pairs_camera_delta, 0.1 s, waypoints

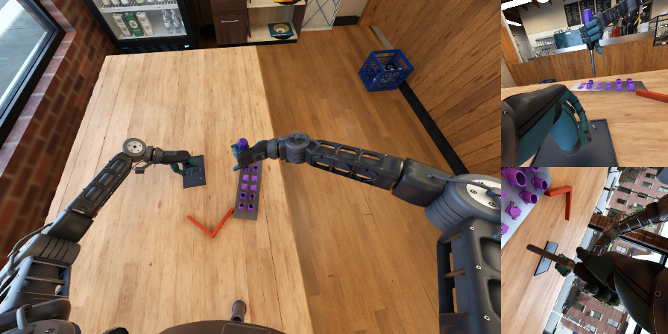R -60 -74 599, -67 -49 56, -70 66 -26, 0, tips 66 95 79, 21 30 72, 5 27 65, -12 29 63. L -244 26 724, 37 65 67, -87 49 2, 0, tips 18 -39 106, 20 -51 108, 7 -45 63, -10 -43 56. Base. Head 7 66. Camera 710, 0 -41 -91

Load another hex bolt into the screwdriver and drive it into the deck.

R: position x=-4 y=+0 z=-4 rotation rx=+0.1 ry=-0.1 rz=+0.1 thumb thumb_x=-2 thumb_y=+1 thumb_z=+1 index index_x=+0 index_y=+0 index_z=-5 middle middle_x=+0 middle_y=+3 middle_z=-4 ring ring_x=+0 ring_y=+3 ring_z=-5 | L: position x=+0 y=-2 z=-3 rotation rx=-6.5 ry=+2.6 rz=-10.0 thumb thumb_x=+1 thumb_y=-5 thumb_z=-2 index index_x=+0 index_y=+5 index_z=-2 middle middle_x=+0 middle_y=+0 middle_z=+1 ring ring_x=+0 ring_y=+1 ring_z=+0 | base forward=+0 left=+0 turn_left=+0.0 | head pan=-0.6 tilt=+0.0
